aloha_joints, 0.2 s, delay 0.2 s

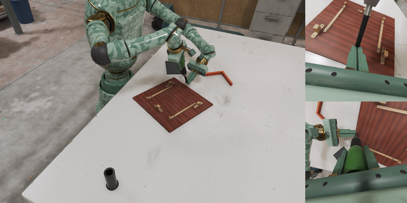R joints 108 55 -84 101 133 -90 73, 550 -205 215, 12 43 -89, 2 -90 -43, 36. L joints 80 2 -74 46 141 -75 121, 575 -120 60, -23 -82 -53, -96 27 1, 2. Torso joints 217. Base. Camera 815 -1074 792, -32 66 -68, 90 44 0
[1.396, 0.033, -1.297, 0.805, 2.467, -1.310, 2.108, 0.02, 1.891, 0.959, -1.466, 1.761, 2.329, -1.568, 1.276, 0.33, 0.217, 0.000, 0.000, 0.000]

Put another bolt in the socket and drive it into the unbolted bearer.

[1.392, 0.035, -1.293, 0.808, 2.466, -1.305, 2.100, 0.15, 1.891, 0.959, -1.466, 1.762, 2.329, -1.567, 1.275, 0.01, 0.217, 0.000, 0.000, 0.000]
